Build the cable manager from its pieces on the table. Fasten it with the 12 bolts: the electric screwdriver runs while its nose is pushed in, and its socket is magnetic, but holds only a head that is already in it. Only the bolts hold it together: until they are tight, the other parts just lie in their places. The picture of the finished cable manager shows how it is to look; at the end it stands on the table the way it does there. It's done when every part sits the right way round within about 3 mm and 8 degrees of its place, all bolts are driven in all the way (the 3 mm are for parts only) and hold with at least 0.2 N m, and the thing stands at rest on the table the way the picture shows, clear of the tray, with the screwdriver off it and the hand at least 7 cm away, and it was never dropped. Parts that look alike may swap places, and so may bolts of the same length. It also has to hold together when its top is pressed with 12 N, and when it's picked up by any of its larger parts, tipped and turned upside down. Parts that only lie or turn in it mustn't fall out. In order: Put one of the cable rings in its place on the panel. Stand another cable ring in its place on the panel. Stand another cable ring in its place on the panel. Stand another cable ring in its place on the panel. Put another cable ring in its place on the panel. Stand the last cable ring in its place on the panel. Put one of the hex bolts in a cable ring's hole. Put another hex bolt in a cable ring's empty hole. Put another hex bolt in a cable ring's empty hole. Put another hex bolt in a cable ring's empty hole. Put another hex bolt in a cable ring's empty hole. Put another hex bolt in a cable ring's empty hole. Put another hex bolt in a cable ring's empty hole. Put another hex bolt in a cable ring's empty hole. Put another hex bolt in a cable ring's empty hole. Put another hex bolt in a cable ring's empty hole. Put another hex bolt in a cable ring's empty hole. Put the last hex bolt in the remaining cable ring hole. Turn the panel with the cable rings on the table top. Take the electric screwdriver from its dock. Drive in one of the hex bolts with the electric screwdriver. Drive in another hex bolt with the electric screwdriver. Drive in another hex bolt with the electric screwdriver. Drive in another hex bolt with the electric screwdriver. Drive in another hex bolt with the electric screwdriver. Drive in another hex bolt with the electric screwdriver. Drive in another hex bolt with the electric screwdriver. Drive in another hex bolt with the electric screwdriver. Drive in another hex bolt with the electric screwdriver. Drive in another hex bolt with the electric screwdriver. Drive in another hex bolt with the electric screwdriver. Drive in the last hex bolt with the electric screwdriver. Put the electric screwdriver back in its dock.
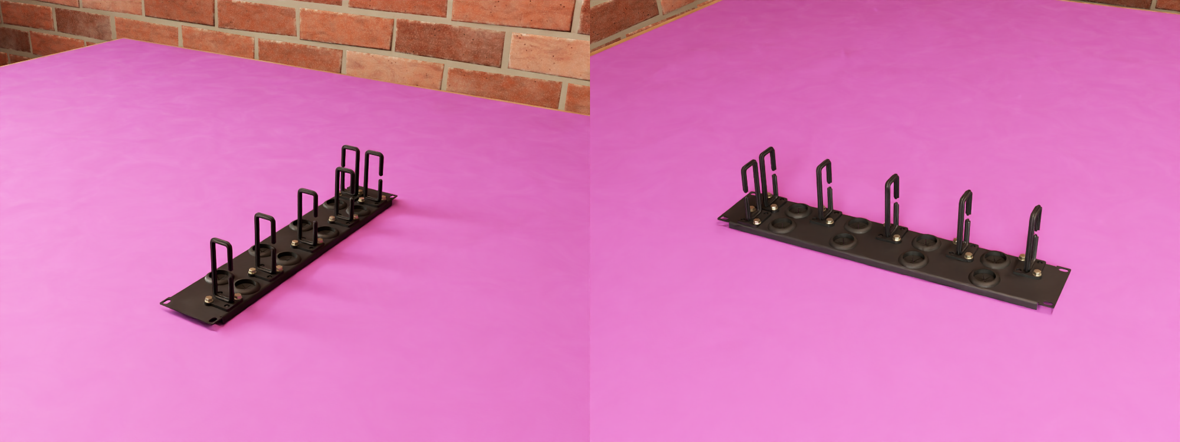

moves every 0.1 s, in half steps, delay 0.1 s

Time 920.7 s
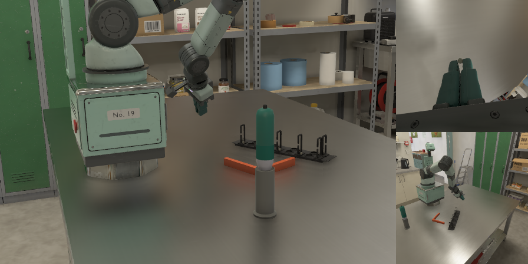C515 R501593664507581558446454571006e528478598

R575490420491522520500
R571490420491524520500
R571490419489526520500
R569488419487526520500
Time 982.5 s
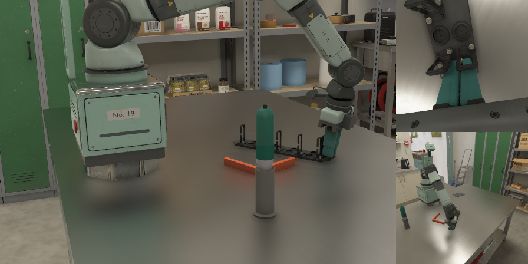C515 R582607586488598513565498576006e534491566

hold
hold
hold
hold
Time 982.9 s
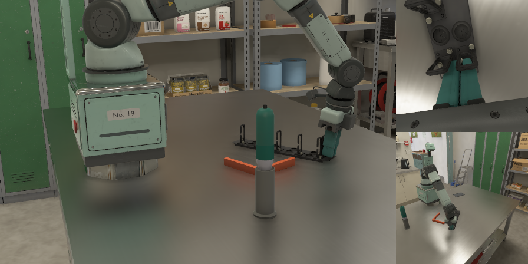C515 R582607586488598513565498576006e534491566

hold
hold
R498500500500500500514
R498500500500500500505
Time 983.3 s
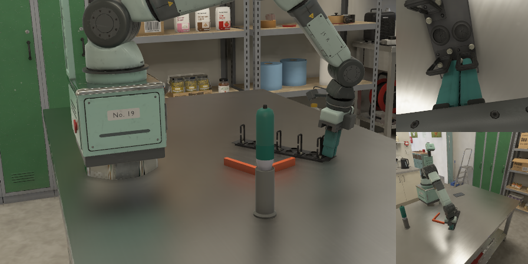C515 R582607586488598513565498576006e534491566

hold
hold
hold
hold
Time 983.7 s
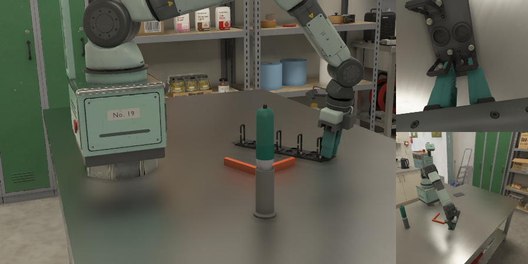C515 R582607586488598513565498576011e534490566

hold
hold
hold
hold
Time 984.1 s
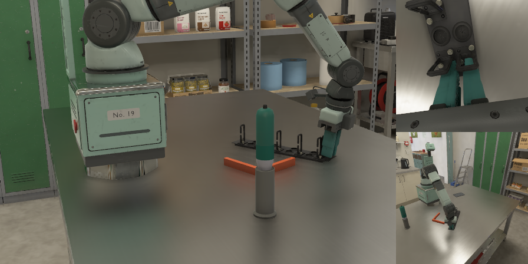C515 R582607586488598513565498576011e534490566

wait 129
R502498500
R502494498
R501484496
R505468493
R507454493
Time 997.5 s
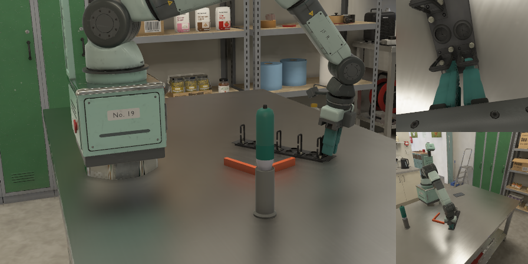C515 R583604585488598513565498576011e533488565

R507442495
R498442502500500498540e483456494
R482448515497500496540
R462460528495500497540
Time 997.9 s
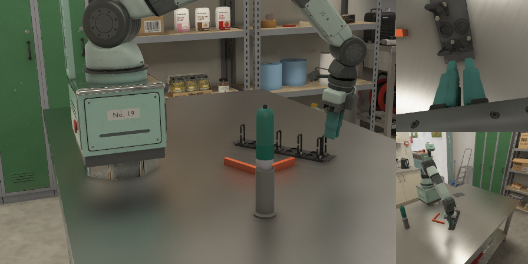C515 R582592586490599512565498576025e530479565

R444472545493500495540
R429482555493500495535
R421488565493498493500
R421492567493498493500
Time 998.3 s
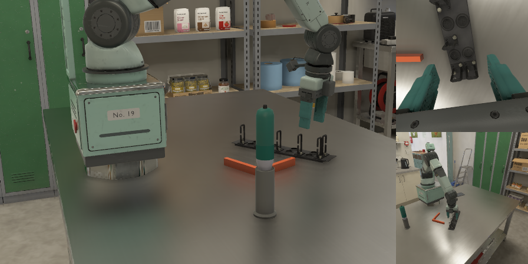C515 R568587597494600507565498576074e523465575

R421492567493500493500
R428498559493500495500
R439514550493500495500
R453532537495500497500
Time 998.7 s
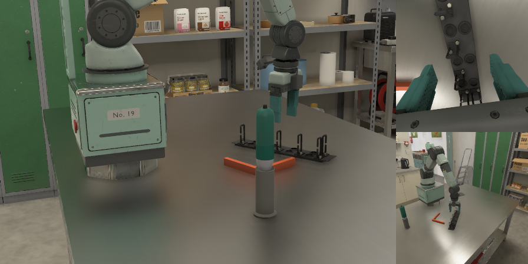C515 R554587609498600503564499577074e518459586

R469550525498500498500
R484556515
R493554507
R500544502
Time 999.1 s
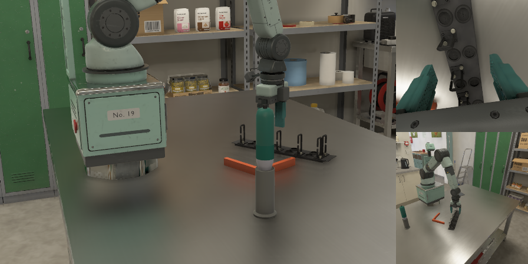C515 R548599614500600501564500576074e520465598

R502530500
R502516500
hold
hold
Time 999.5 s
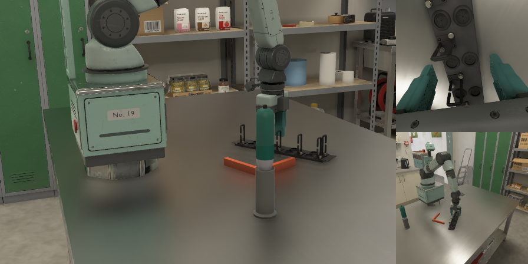C515 R549603614500600501564500576074e522468599

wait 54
R500506500
R502516500
R500524498
R498526498
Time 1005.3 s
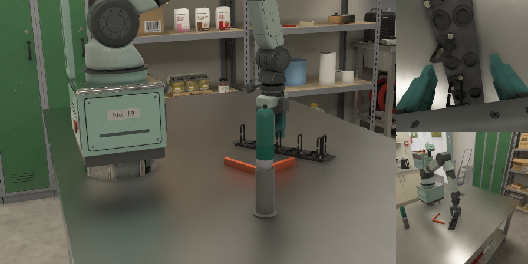C515 R549605613500600501564500576074e524471599

R496524499
R498520500
R500514502
hold
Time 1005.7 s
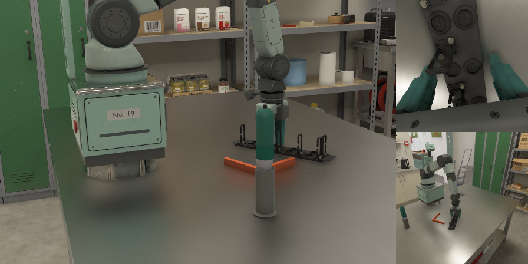C515 R548610613500600501564500576074e525474600

R500500500
hold
R500500500500500498460
R500500500500500498460
R500500500500500500460
